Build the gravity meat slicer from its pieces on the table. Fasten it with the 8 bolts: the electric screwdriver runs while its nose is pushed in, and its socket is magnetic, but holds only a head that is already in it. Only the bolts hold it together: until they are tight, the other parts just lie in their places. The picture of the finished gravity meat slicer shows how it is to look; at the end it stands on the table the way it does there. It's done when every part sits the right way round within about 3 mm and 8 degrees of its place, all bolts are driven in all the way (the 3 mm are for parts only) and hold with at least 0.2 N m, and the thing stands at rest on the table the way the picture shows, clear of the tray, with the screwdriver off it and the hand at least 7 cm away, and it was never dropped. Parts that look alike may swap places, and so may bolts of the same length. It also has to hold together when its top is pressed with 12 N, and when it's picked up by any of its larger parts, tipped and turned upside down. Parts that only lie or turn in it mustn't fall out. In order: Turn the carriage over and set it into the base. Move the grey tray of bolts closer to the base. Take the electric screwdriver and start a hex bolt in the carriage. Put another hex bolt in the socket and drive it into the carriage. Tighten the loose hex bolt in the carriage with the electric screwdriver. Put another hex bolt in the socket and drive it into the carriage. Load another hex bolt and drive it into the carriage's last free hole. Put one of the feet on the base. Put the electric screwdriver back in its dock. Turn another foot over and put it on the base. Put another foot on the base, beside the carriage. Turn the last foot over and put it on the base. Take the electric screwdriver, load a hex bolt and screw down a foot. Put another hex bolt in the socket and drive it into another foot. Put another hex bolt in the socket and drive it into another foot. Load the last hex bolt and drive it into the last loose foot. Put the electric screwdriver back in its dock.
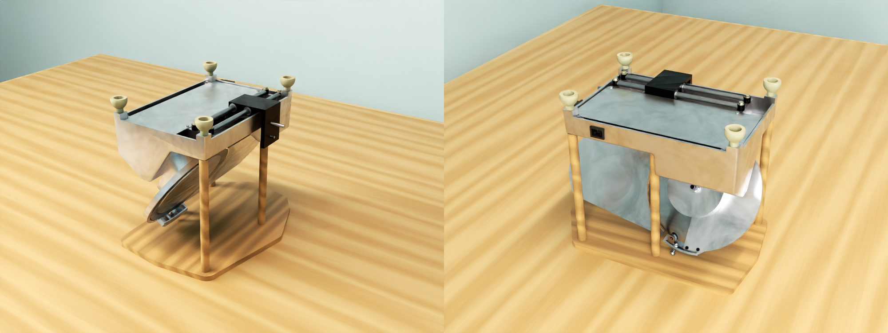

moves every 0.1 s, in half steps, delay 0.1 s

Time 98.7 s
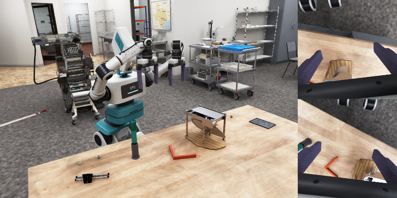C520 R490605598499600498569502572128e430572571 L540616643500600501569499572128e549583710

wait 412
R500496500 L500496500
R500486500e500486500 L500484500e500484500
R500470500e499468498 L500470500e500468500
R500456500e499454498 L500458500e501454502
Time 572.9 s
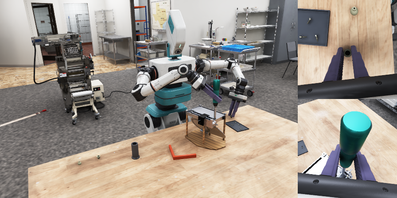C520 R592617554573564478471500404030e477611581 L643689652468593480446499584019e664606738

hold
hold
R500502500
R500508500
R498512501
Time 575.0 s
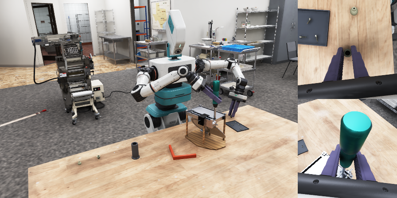C520 R592618554574564478472500404030e477612581 L643689653468593480446499584019e664606738

hold
hold
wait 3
R501508497
R501502497
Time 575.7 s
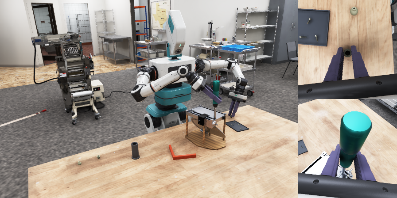C520 R592618554574564477471500404030e477612581 L643689653468593480446499584019e664606738

R501494497
R500484500
R498472504
R489460513
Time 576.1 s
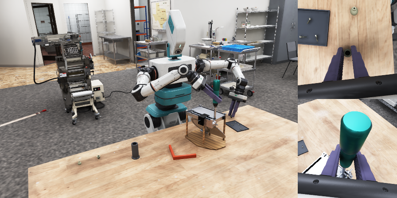C520 R592616554573564478471500404030e477611581 L643689652468593480446499584019e664606738

R481466526
R467478539
R457486552500498500500
R450496561
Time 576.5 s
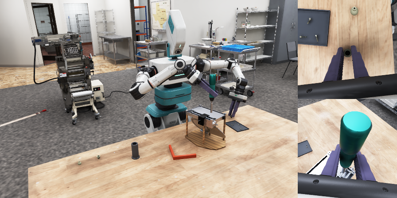C520 R586610560574564477471500404030e474608581 L643689652468593480446499584019e664606738

R447502567
R446502568
R446500565
R450500561
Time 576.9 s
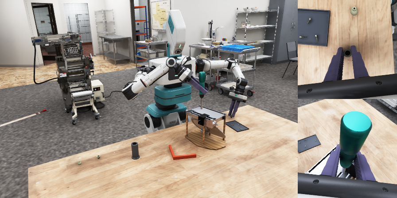C520 R576610573574563477471500404030e463608583 L643689652468593480446499584019e664606738

R458502554
R471500537
R483500522
R493498511
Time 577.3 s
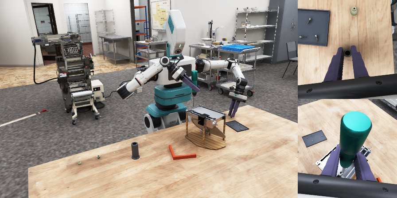C520 R567610585574564478471500404030e455608586 L643689652468593480446499584019e664606738

R498498504
hold
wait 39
R498500501
R498502501
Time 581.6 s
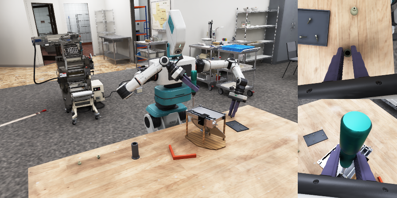C520 R566610585574564478472500404030e454608586 L643689652468593480446499584019e664606738

R500506500
R500508500
R500508500
R498510501
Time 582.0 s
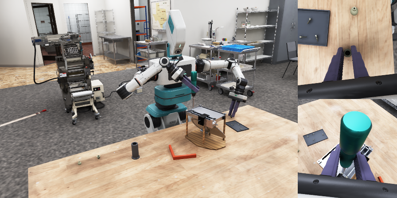C520 R566611585574564478472500404030e454609586 L643689652468593480446499584019e664606738

R499510503
R501510502
R501510502
R500508500
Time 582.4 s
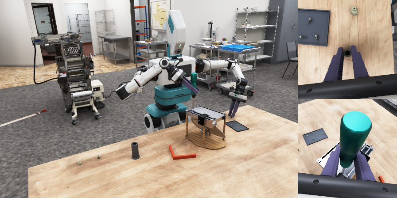C520 R566614586574564478471500404030e453610587 L643689652468593480446499584019e664606738

R500506500
R500506500
R498504501
R498504501
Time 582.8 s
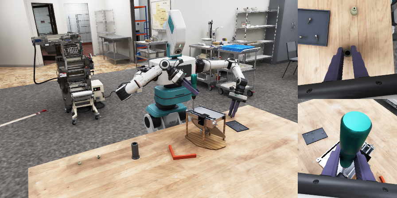C520 R566616585574564478472500404030e452611587 L643689652468593480446499584019e664606738

R498504501
R500504500
R500498500
hold
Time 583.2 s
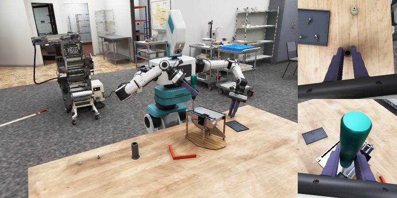C520 R566616586574563478472500404030e452611588 L643689652468593480446499584019e664606738

hold
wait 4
R500500500
R500504500
R498506501
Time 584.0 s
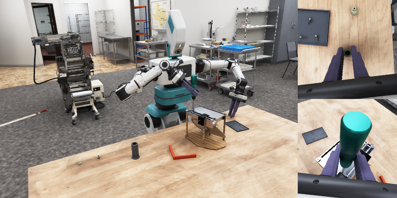C520 R566617585574564478471500404030e452611587 L643689652468593480446499584019e664606738

R498510501
R500510500
R500510500
R500510500
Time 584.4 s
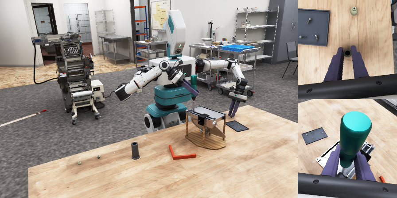C520 R566617586574563478472500404030e451611588 L643689652468593480446499584019e664606738

hold
R502510499
hold
R501508497
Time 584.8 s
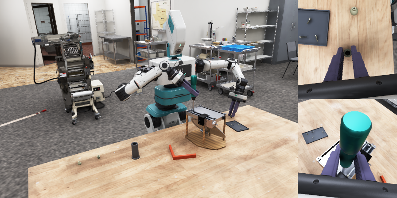C520 R566618586574564478472500404030e451612588 L643689653468593480446499584019e664606738

R501510497
hold
hold
hold
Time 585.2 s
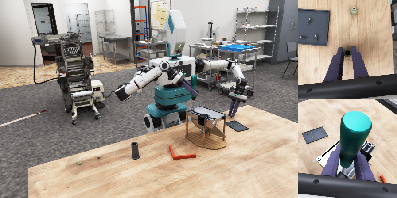C520 R566618586574564478472500404030e451612588 L643689653468593480446499584019e664606738

R501510497
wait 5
Re516534500
hold
hold
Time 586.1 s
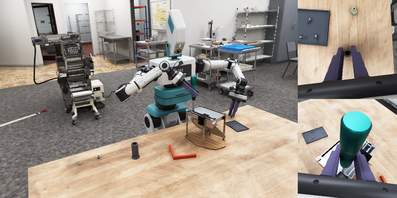C520 R566618586574564478472500404030e453614588 L643689653468593480446499584019e664605738

hold
hold
hold
hold
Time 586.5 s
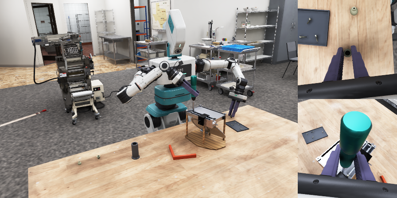C520 R566618586574564478472500404030e454616588 L643689653468593480446499584019e664605738

hold
hold
hold
hold
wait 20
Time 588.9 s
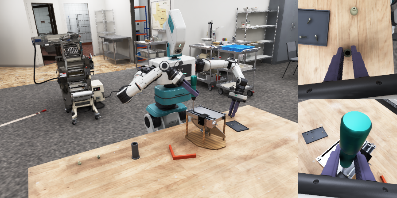C520 R566618586574564478472500404030e454616588 L643689653468593480446499584019e664605738

hold
hold
hold
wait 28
R501506497 L500492500
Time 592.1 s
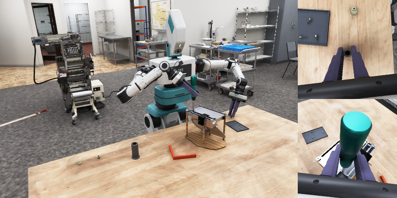C520 R566618586574564478472500404030e454616588 L643689653468593480446499584019e664605738

R501504497 L499482498
R502498499 L495464496
R502492499 L489450493500498500500
R500480500 L475444485500496500500
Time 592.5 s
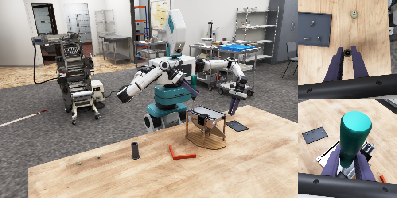C520 R566617586574564478472500404030e454615587 L642683652468593480446500584019e664605739

R498464501 L458442474501494502500
R492452495499506498500 L443442464501494502500
R482452485500512500500 L432446457500492500500
R463452473500520500500 L426448451500490500500
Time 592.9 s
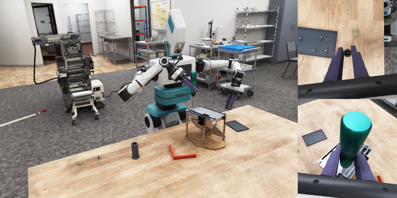C520 R565610585573564476469500405030e456612586 L632670646469593479442499581019e665604735

R443454464500530500500 L425448450498488501500
R429458456500540500500 L425448450498488501500
R419460451500546500500 L424446452500490500500e506486414
R412470448500548500500 L424446452500490500500
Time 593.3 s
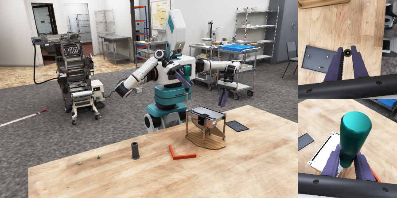C520 R553600576565564459446501416030e453605587 L616659635471593476435499576019e668604720

R408480446501548502500 L424448452498490501500
R406498445501548502500 L425450454499488503500e488474407
R403512444498548501500e457502526 L427448453499488503500
R401520445498548501500 L427448453498490501500e472464407
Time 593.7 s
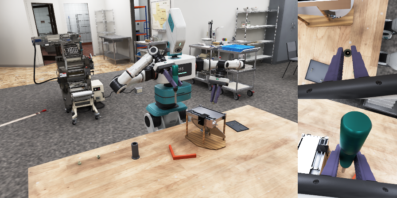C520 R533597564546564439419501441030e444600591 L599647624473593474429499570019e667599699

R405522443500548500500 L427450453500490500500
R406522445500546500500 L431454455500490500500
R403524449501546502500 L437464461498492501500
R403524449501548502500 L455476471498494501500
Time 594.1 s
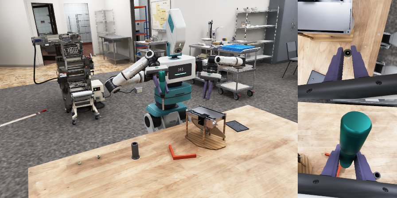C520 R511603551522564426404501473030e435602597 L584637614475593472424499565019e659591679

R406526449500548500500 L473490483498496501500
R411534454500548500500 L488500491
R414542459500548500500
R421552462498548501500 L500502500
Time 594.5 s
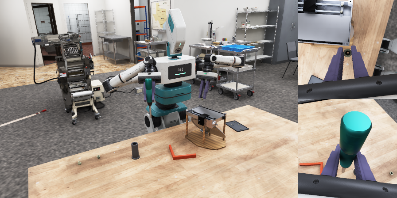C520 R491610540494564424400501509030e430603602 L578635611476593471422499563019e654588671

R423562465498548501500 L501502502
R426566467501546502500
R432566469501544502500
R445562475500536500500
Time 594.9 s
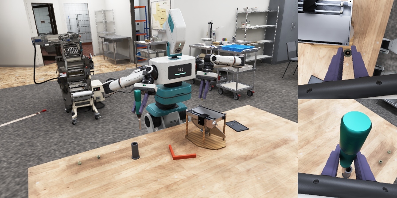C520 R474624531467564431410501543030e429606603 L578635611476592471422499563019e655589671

R458554481500528500500
R475536490500516500500
R489522497500506500500
R496510500
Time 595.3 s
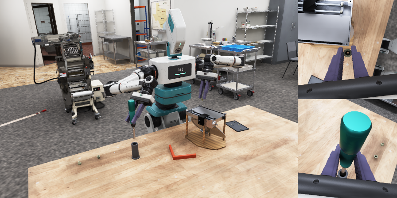C520 R466634527455564438419501559030e430609602 L578635611476593471422499563019e655589671

hold
R503498501500500500500
hold
hold
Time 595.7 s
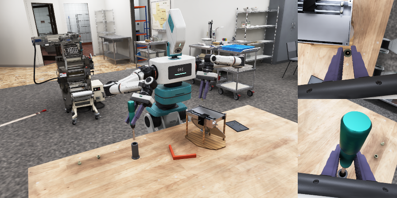C520 R465635527455564438419501559030e430609603 L578635611476593471422499563019e655589671

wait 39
L500500500
R500504500 L497502495
R499512503 L491506489
R499528503 L487510482
R501544502 L484514477
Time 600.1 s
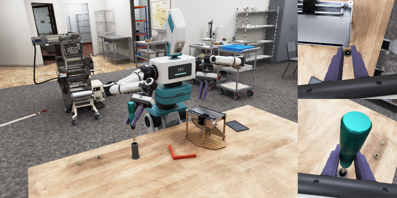C520 R465637528455564438419501559030e430609603 L577636609476593471422499563019e654589670

R500554500 L486514481
R501558497 L490514487
R502560499 L494512494
R504560502 L499512498
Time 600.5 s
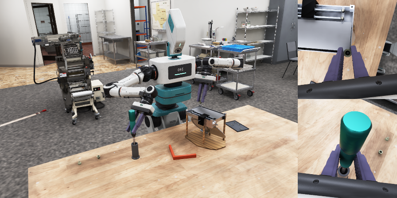C520 R465648527455564437419501559030e429612604 L574639606476593471422499563019e651590666

R502548503 L500510500
R502536503 L501508502500500500514
R499524503 L501504502500500500510
R499518503
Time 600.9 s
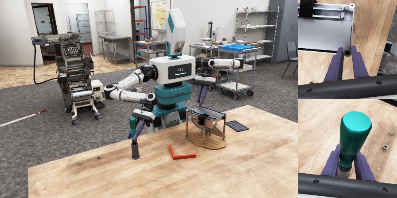C520 R466660528455564438419501559030e429614604 L574641605476593471422499563019e651591666

R501510502
R500506500500500500520
L500500500
hold
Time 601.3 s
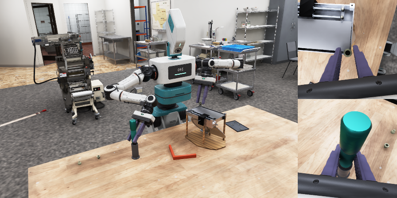C520 R466663528455564437419501559030e429615605 L574641605476593471422499563029e651591666

R501500502
hold
hold
hold
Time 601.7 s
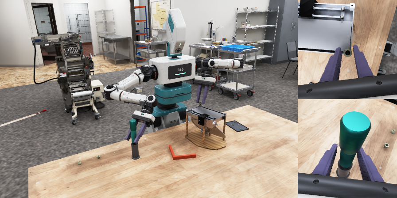C520 R466663528455564437419501559050e429615605 L574641605476593471422499563029e651591666

hold
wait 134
R502496503 L500498500
R505490509 L498492501
R514480519 L498480501498498501500
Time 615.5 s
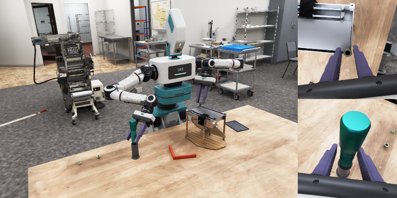C520 R466662528455564437419501559050e429615605 L574641605476593471422499563029e651591666

R522468533 L499470498499496503500
R524464547502500499500 L501464497497492511500
R514468557505500497500 L502464496496482524500
R494480567510500494500 L503468493493470539500
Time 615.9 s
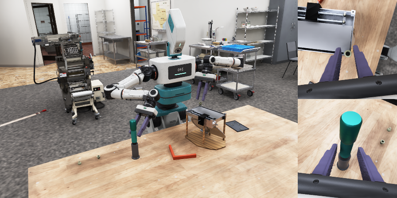C520 R470656535456564438419501559050e429614604 L574635605473591469420497560029e652590667

R473496575515500491500 L502474492494460555500
R453512573521500488500 L502478492497456568500
R443520560522500486500 L503480489498458574500
R435526539524500485500 L503480489503462578500e532564591
